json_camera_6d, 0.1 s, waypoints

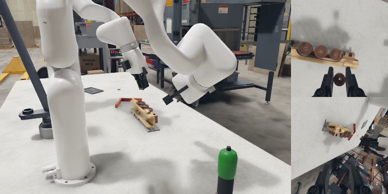R 117 -14 850, -28 27 92, -56 -83 8, 37. L -14 -64 1068, 34 90 29, 54 6 -84, 22. Camera 1201, -1 -96 -29
{"right": {"position": [0.117, -0.014, 0.850], "rotation": [-0.781, 0.492, -0.384, -0.558, -0.827, 0.075], "gripper": 0.037}, "left": {"position": [-0.014, -0.064, 1.068], "rotation": [0.770, -0.441, 0.461, 0.539, 0.063, -0.840], "gripper": 0.022}}

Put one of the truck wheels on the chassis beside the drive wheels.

{"right": {"position": [0.162, 0.017, 0.796], "rotation": [-0.597, 0.588, -0.546, -0.773, -0.604, 0.195], "gripper": 0.045}, "left": {"position": [0.002, -0.029, 1.056], "rotation": [0.870, -0.489, 0.057, 0.176, 0.201, -0.964], "gripper": 0.018}}
